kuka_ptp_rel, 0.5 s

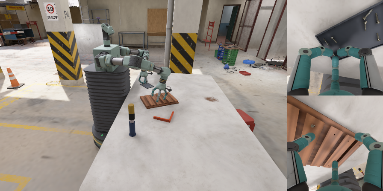R joints 100 29 -124 74 -97 91 -16, 547 -261 63, -20 -10 -98, -87 -43 22, 109, tips 0 -63 146, 54 31 147, -54 31 147. L joints 77 42 -99 130 -140 100 16, 357 162 17, 0 0 -100, 72 -69 0, 12, tips 0 14 133, 12 -7 133, -12 -7 133. Torso joints 304. Base. Camera 585 -1430 702, -13 88 -47, 99 14 0

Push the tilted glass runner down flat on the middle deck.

R: PTP_REL {A1 -0.96, A2 -0.21, A3 0.11, A4 -0.40, A5 -0.17, A6 -0.73, A7 0.36}
R: GRIP(108.9)
